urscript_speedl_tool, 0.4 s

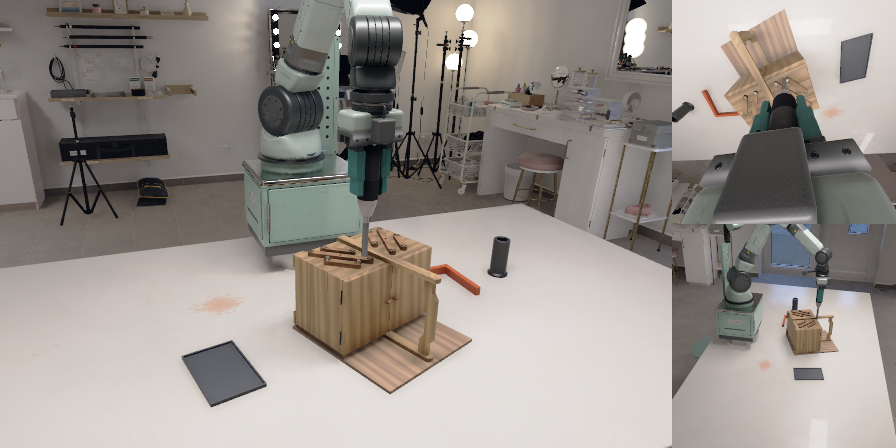R 58 235 803, 0 100 0, -87 0 -49, 35. Camera 549, 1 35 94, 100 -2 0

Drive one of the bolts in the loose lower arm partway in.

speedl(in_tool([0.006, 0.014, -0.001, 0.00, 0.00, 0.00]), a=5)
rq_move(255)
